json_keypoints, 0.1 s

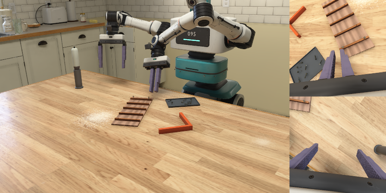R 424 -328 889, 21 11 -97, 46 -89 0, 117. L 435 -30 814, 55 29 -78, 23 -95 -18, 15. Base. Camera 1455 799 1275, -71 -62 -35, -65 76 -3
{"right": {"points": [398.7, -340.6, 1005.4, 392.4, -266.6, 888.7, 455.4, -388.7, 888.8]}, "left": {"points": [369.1, -64.8, 908.0, 439.3, -47.2, 810.7, 431.0, -13.5, 817.2]}, "base": [0.0, 0.0, 0.000]}

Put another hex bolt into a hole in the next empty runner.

{"right": {"points": [398.9, -340.4, 1005.3, 392.6, -266.4, 888.6, 455.6, -388.6, 888.7]}, "left": {"points": [359.5, -51.0, 907.5, 425.5, -28.7, 808.5, 424.9, 0.6, 819.7]}, "base": [-0.3, 0.0, 0.000]}
